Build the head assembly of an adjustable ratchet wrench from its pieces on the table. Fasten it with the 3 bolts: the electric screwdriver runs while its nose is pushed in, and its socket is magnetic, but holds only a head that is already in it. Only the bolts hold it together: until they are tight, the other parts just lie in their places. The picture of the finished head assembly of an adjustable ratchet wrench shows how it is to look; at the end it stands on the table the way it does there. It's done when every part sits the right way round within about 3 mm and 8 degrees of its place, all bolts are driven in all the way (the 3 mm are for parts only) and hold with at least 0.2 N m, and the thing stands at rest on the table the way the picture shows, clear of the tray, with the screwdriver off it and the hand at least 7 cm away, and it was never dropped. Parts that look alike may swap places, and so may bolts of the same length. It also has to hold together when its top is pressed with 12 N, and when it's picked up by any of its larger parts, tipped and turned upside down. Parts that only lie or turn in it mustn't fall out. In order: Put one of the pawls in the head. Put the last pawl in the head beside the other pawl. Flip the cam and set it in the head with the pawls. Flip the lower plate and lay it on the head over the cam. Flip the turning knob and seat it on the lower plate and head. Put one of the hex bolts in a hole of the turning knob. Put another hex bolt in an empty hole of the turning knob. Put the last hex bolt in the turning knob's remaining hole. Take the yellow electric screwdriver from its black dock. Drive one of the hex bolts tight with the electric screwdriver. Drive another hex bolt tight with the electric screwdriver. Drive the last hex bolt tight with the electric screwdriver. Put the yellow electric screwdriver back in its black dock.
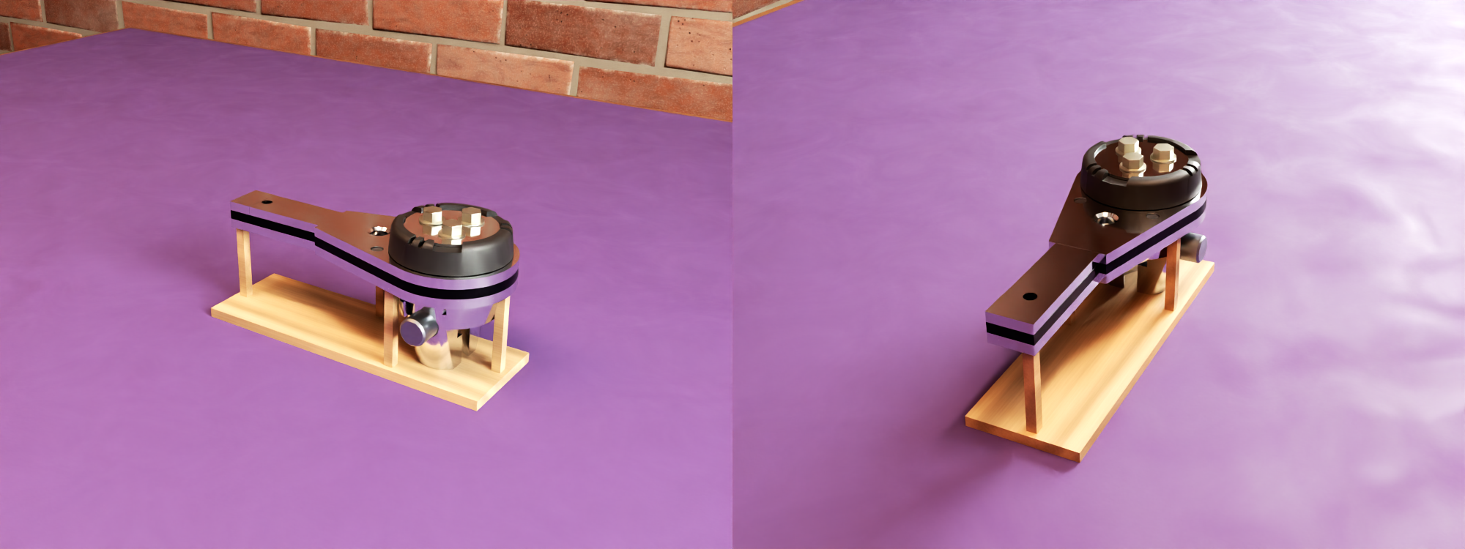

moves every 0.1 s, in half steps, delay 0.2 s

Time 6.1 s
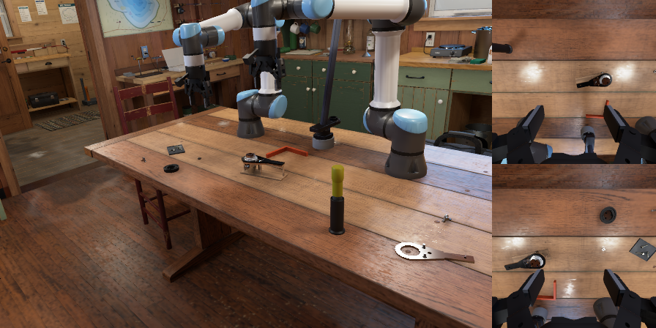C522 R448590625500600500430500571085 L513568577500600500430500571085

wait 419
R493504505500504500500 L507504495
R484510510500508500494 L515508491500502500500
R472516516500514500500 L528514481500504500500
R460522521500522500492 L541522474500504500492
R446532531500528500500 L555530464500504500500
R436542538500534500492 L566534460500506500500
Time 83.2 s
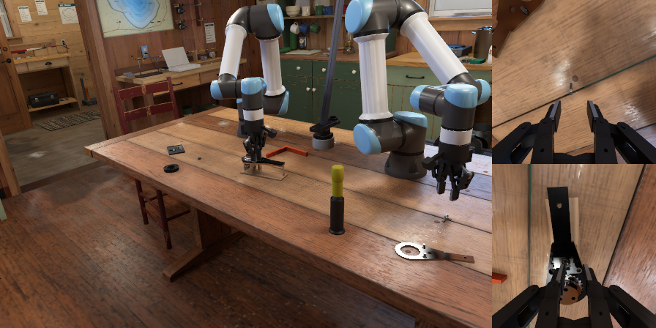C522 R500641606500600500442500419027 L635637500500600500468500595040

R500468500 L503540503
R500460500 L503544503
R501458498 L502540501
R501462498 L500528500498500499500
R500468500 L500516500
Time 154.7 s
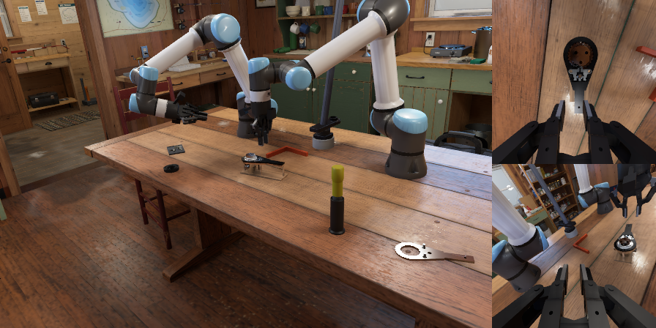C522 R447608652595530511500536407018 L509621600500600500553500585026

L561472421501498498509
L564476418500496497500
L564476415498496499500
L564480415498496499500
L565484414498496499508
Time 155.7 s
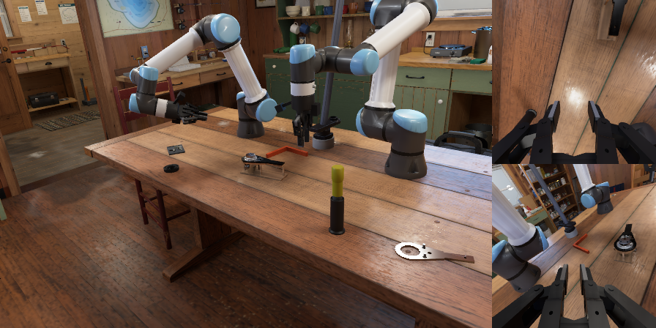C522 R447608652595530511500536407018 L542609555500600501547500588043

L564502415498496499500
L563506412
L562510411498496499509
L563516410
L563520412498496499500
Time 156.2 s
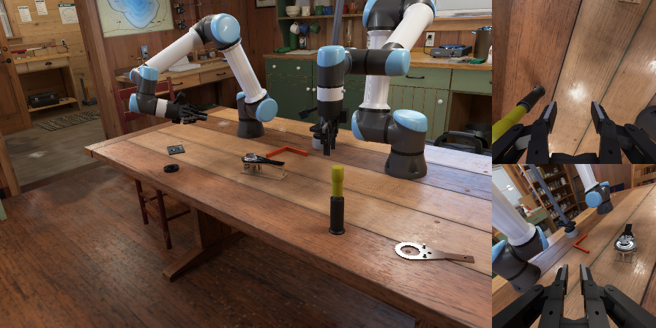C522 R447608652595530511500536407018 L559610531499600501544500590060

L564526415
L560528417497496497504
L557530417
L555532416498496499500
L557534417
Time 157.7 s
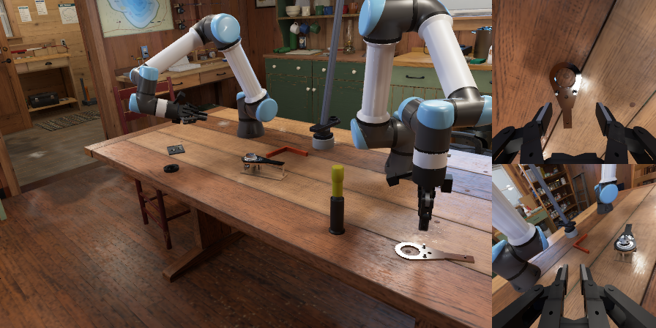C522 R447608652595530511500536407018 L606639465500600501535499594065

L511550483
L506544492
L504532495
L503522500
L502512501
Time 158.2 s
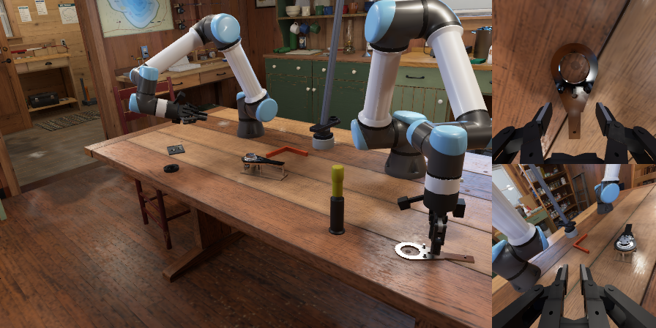C522 R447608652595530512500536407018 L610652460499600500535500594065

hold
hold
L500500500
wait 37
L500502500
L500506500
L500510500
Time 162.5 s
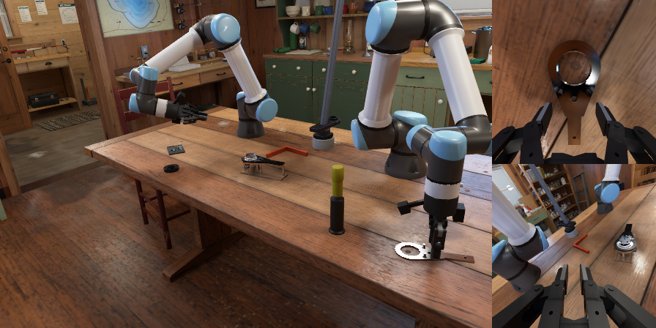C522 R447608652595530512500536407018 L610655460500600500535500594065

L500510500
L500508500
L502506501
hold
hold
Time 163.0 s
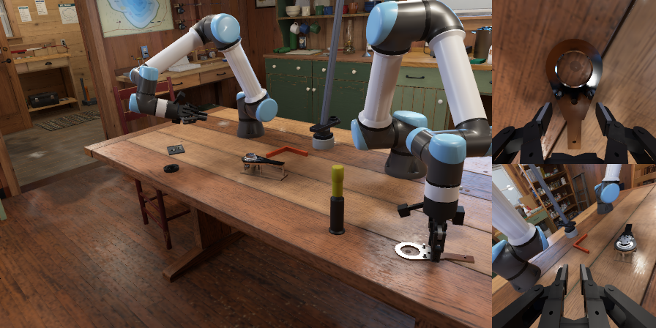C522 R447608652595530512500536407018 L610657460500600500535500594065

hold
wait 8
L500500500500500500487
hold
hold
hold
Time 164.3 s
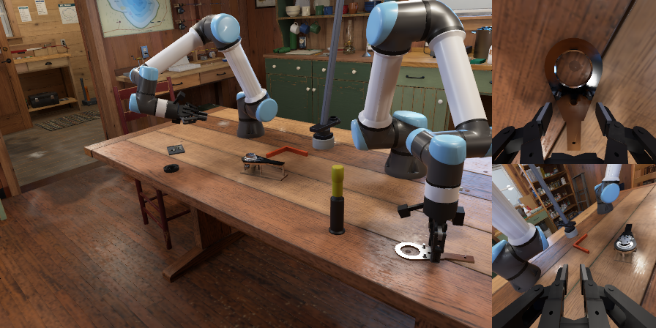C522 R447608652595530512500536407018 L610657460500600500535500594058

hold
hold
L500500500500500500473
hold
hold
hold
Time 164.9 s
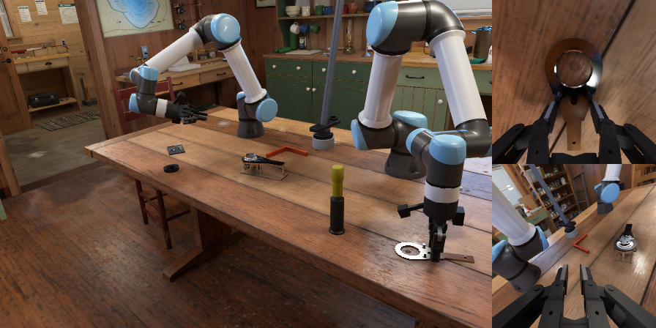C522 R447608652595530512500536407018 L610657460500600500535500594051

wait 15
R501502498499498502500 L500498500
R505506497499496504500 L500492500
R510512490498492512500 L498482499
R517520483498486522500 L501470498
R526530475496480530500 L500454500
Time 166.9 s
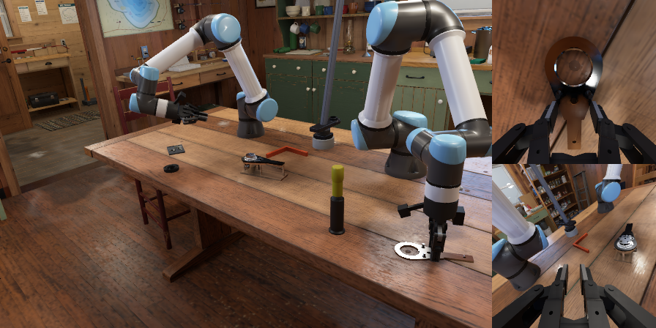C522 R448608652594532513501536407018 L610657460500600500535500594048

R529538467493474538500 L497440503503500500500
R534542461490472544507 L491434508506504502500
R538540456488472550500 L485432519510506503500
R539536452484472551500 L475432531515508504500
R540530445481474552500 L465430543522512505500
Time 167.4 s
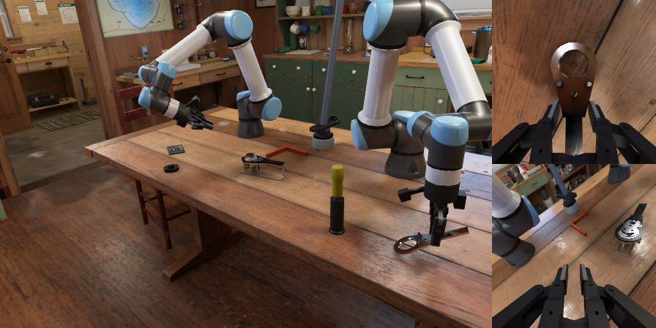C522 R454617644577558528510533406023 L609644461499600502536499593044

R539524442478478552505 L457432553528516507500
R542520439474478551500 L451432561532516508500
R544514436471480549500 L448436564535516508500
R547510433467482548500 L446440564535518508500
R554502430462484547505 L443440567536518509500
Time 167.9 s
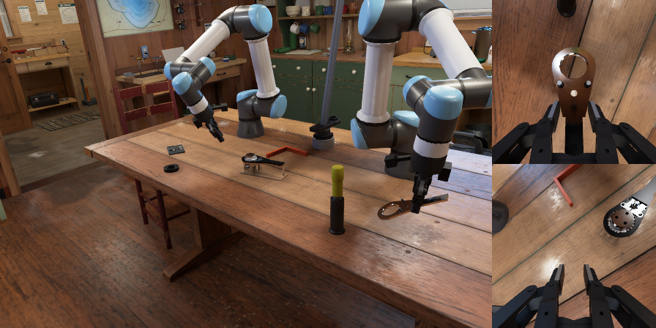C522 R465625629534589529520523405030 L600625474496597522547482586044

R561496431459486544500 L446440570539516506500
R568488432456488542500 L445442571539516506500
R573482436453490536500 L442446571540516504500
R575474440449490531504 L441452573540516504500
R578468445447492527500 L441456576542514503500
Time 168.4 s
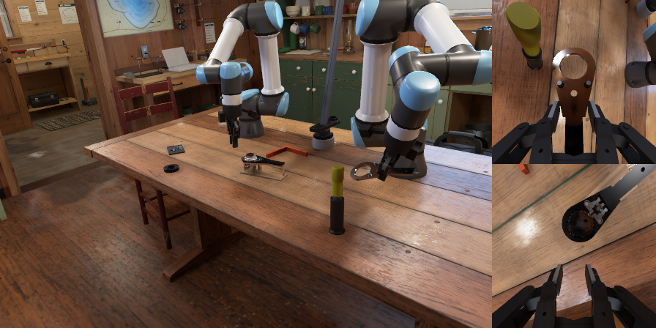C522 R480625610492600499528501404035 L585609492497585552561460568044

R584460450445494523500 L441460579541514500500
R588456455444494519500 L437464580542514498500
R587452465444494511500 L439470579542512498500
R590450472442494507500 L439474579544510497500
R589448479443496503500 L439478579543510494500
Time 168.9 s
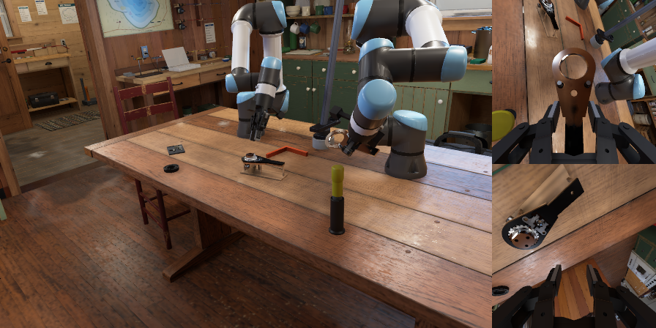C522 R502615595471583453538465414039 L569597513506562578569441541044

R583454487446496497500 L438484576542510493500
R574458491447494496500 L437490578542508490500
R562466496455496495500 L434494578540508489500
R547474499468496495500 L431498578540506486500
R533482501478498495500 L431502578538506485500
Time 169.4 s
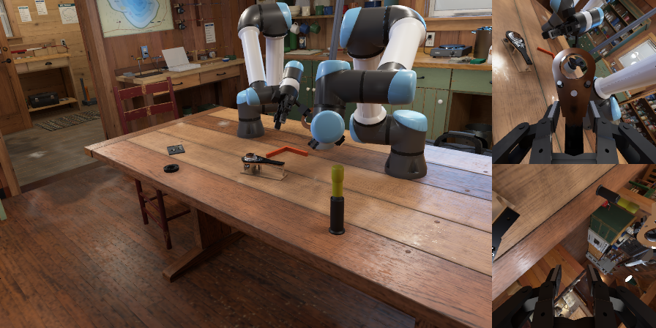C522 R525602591472550418542429443039 L553592534517528594568427509044

R517490501487498497500 L433508580537506483500
R507496501493498499500 L437514580535504482500
L441522579534504481500
L445526574530504478500
L449526567526504480500
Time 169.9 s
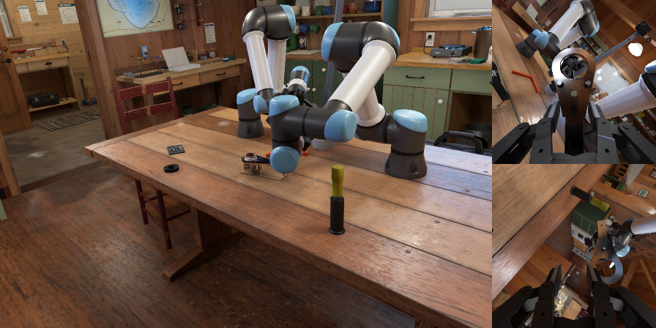C522 R533597591475535410540419458039 L535593556525493597556420480044

L456522554521502484500
L469518539516500487500
L477514528510500490500
L487506516505500494500
hold
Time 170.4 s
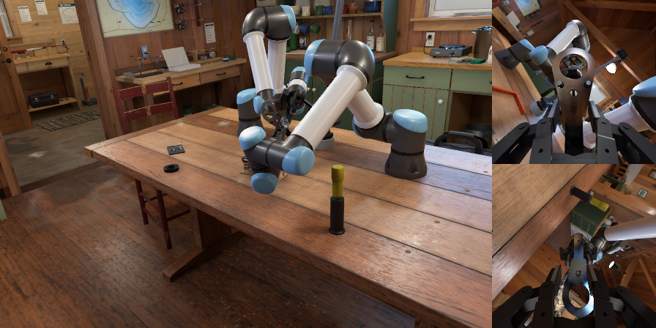C522 R533597591475535409540419458039 L522599572525469591542419460044

L499500502
hold
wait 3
L500500500502500501500
hold
hold
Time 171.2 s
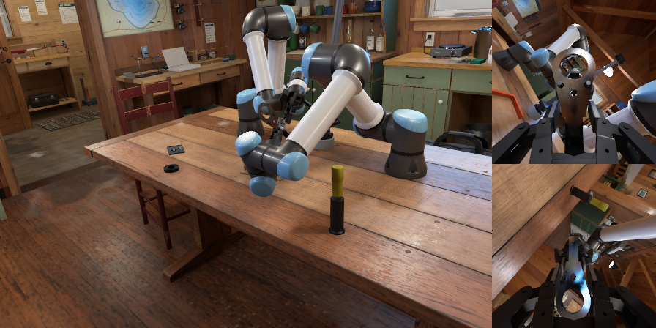C522 R533597591475534409540419458039 L521600574525466591540418459044

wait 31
R498502496
R498504490
R495506481
R493510474
R492514468
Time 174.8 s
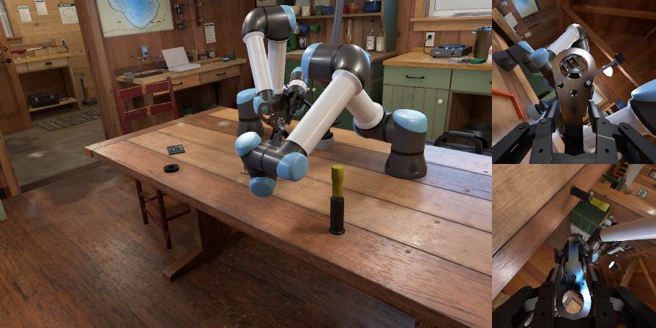C522 R533598590475534409540419458039 L521600574525466591540419458044

R494514467
R494514469498500499500
R493512474
R494510482
R496506486
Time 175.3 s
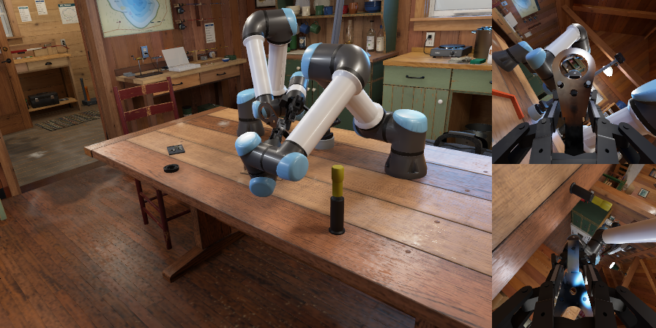C522 R531601582475534409540418458039 L521600574525466591540419458044

R496504489
R498502493
R498502496
hold
R500500500
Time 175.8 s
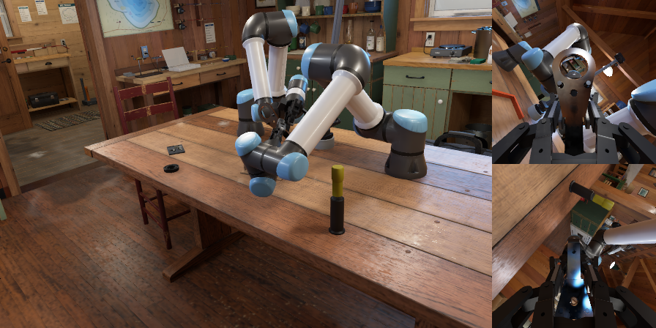C522 R530603578475534409540418458039 L521600574525466591540419458044

R502498501500500500471
hold
R500500500
hold
hold
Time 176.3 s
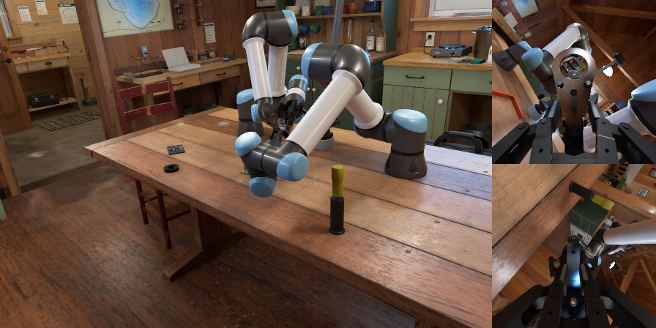C522 R530603578475534409540418458008 L521600574525466591540419458044

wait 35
R500500500500500500512
hold
R502500501
hold
R502498501500500500517
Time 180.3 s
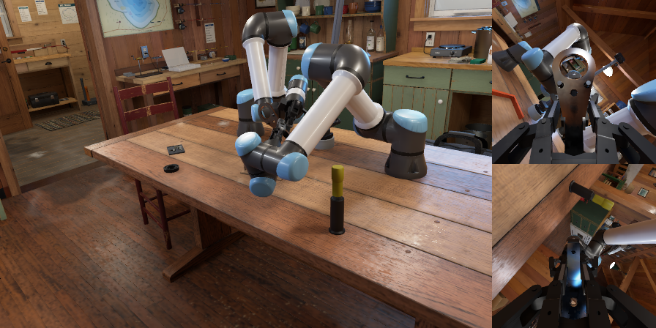C522 R530603578475534409540418458021 L521600574525466591540419458044

hold
hold
R500502500
R498504499502500501500
R498504496
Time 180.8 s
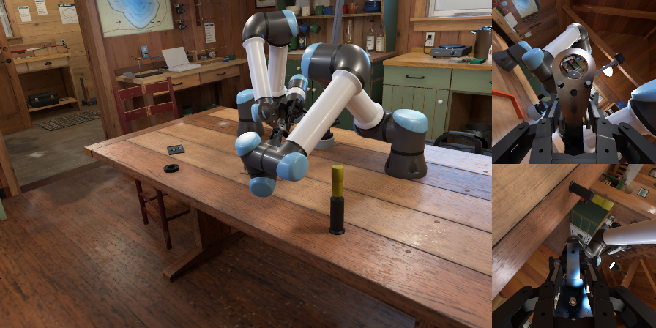C522 R530603578475534409540418458039 L521600574525466591540419458044

hold
hold
R500498500500500500471
hold
hold
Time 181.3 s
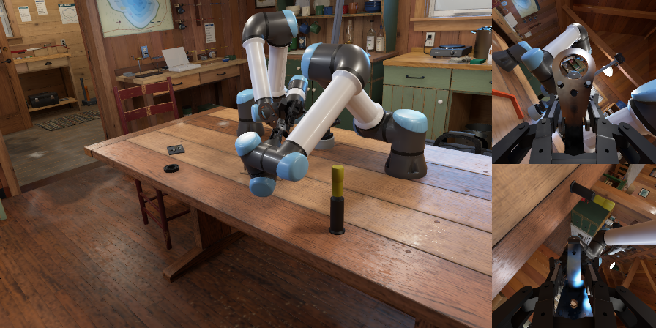C522 R530603578475535410540419458039 L521600574525466591540419458044

hold
hold
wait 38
R500500500500500500512
hold
hold
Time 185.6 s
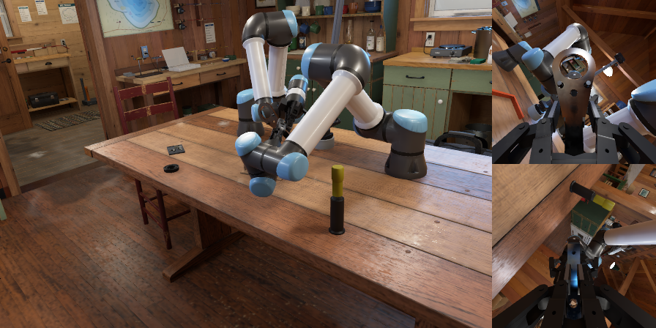C522 R530603578475535410540419458010 L521600574525466591540419458044

hold
R500500503500500500518
hold
hold
R500500497
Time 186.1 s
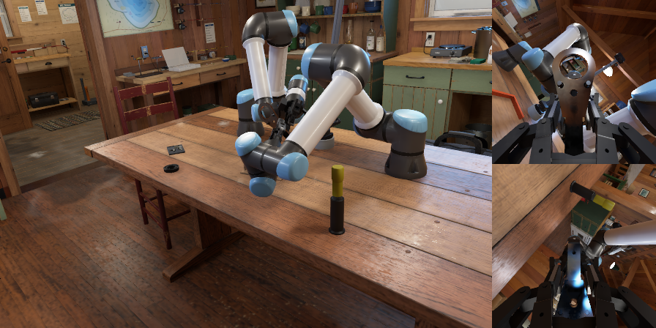C522 R530603578475535410540419458039 L521600574525466591540419458044

R498500496
hold
R498500499
R498500499500500500470
hold
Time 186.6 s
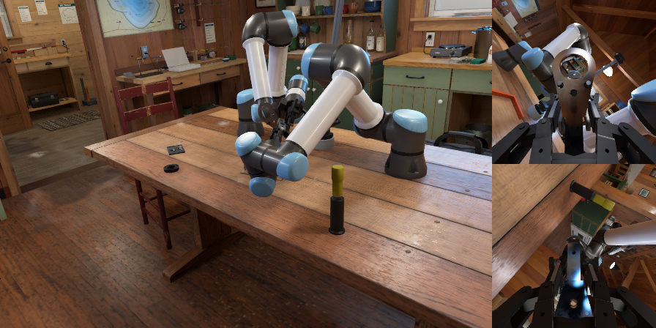C522 R530603577475535410540419458040 L521600574525466591540419458044

hold
hold
hold
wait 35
R502500501500500500513
hold
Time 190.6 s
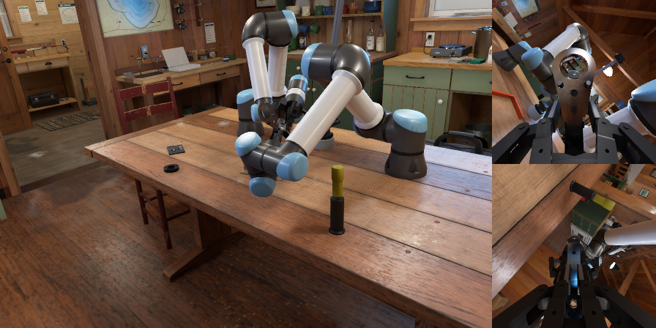C522 R530603577475535410540419458010 L521600574525466591540419458044

hold
hold
R500500500500500500517
hold
hold
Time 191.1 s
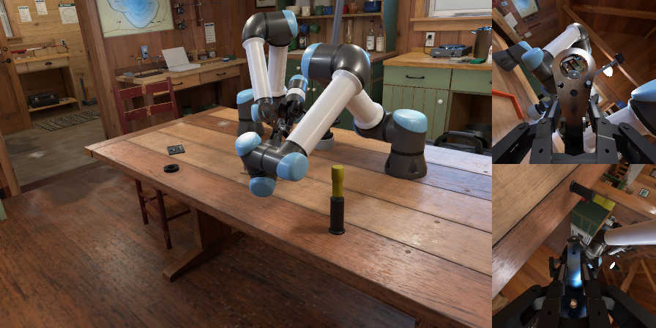C522 R530603577475535410540419458031 L521600574525466591540419458044

R502500501
hold
R498500499
R498502496
hold
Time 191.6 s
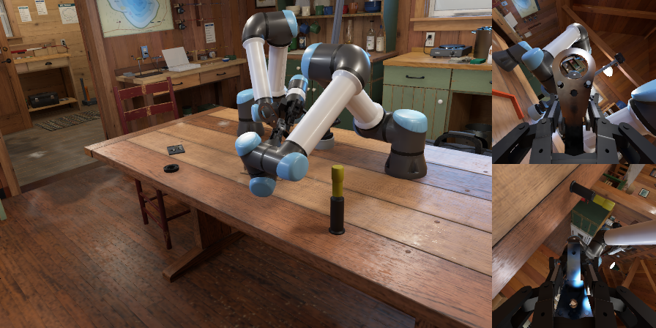C522 R530603578475535410540419458039 L521600574525466591540419458044

R500500497
R498500499500500500471
R500500500
hold
hold
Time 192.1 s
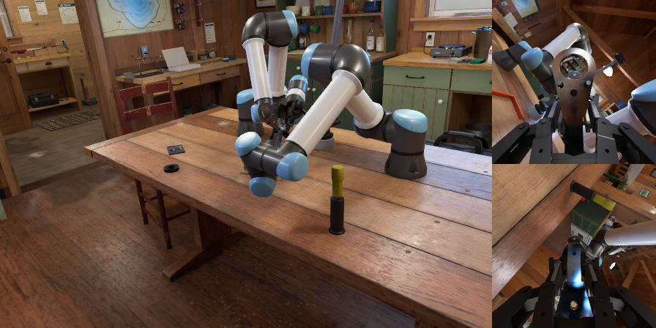C522 R530604577475535410540419458028 L521600574525466591540419458044

hold
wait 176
R500500500499502502500
R500500500496504505500
R501500498494508508509
R500502497490514512500
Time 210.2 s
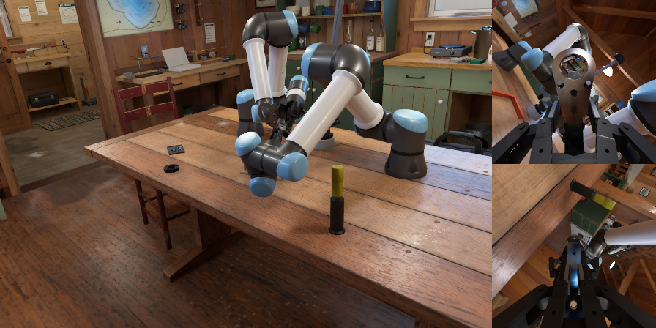C522 R530603577474534410540419458011 L521600574525466591540419458044

R500502497485520516510
R503502497482526519500
R503502497481532520508
R503502500481536518500
R503504500481536513500
